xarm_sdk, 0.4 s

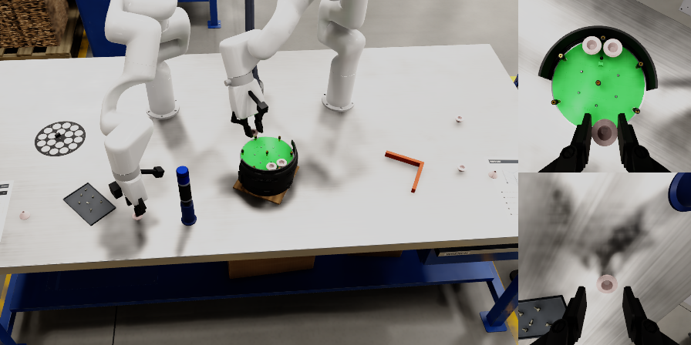R 559 -385 69, 0 0 -100, 83 55 0, 44. L 365 -17 178, 39 21 -89, 49 -87 1, 31. Camera 1558 -116 1337, -65 7 -75, 8 100 2
right.set_servo_cartesian([559.0, -385.2, 68.6, 179.9, -0.3, 123.6])
right.set_gripper_position(418)
left.set_servo_cartesian([365.2, -17.3, 178.2, 179.6, -26.7, 29.5])
left.set_gripper_position(292)

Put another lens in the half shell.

right.set_servo_cartesian([559.0, -385.3, 68.6, 179.9, -0.3, 123.6])
left.set_servo_cartesian([365.8, -16.8, 167.0, 179.6, -26.7, 29.5])
left.set_gripper_position(142)
